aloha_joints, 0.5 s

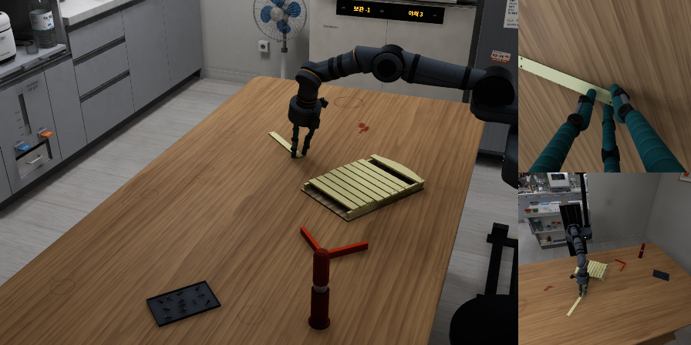R joints 3 -6 74 40 -31 66 -117, 786 -28 18, 19 -17 -97, -93 -34 -13, 29. Torso joints 703. Base. Camera 183 1660 945, 35 -80 -49, -92 -39 -2
[0.045, -0.104, 1.292, 0.695, -0.535, 1.147, -2.046, 0.23, 0.703, 0.000, 0.000, 0.000]

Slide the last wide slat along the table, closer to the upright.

[0.060, -0.126, 1.254, 0.787, -0.525, 1.083, -2.003, 0.21, 0.703, 0.000, 0.000, 0.000]
